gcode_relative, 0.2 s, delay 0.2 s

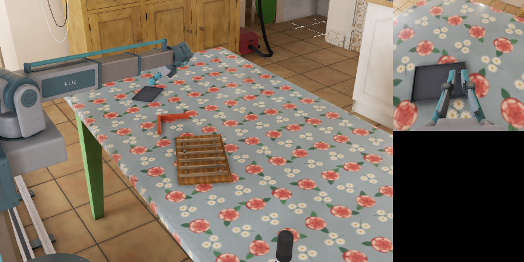R 719 430 49, -42 57 -70, 81 59 0, 11. Base. Camera -124 -1386 914, 44 75 -50, 86 -52 -2

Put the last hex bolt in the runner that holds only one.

G91 G1 X-4.5 Y9.0 Z-7.7 A0.0 B0.0 C-2.0 S11.2
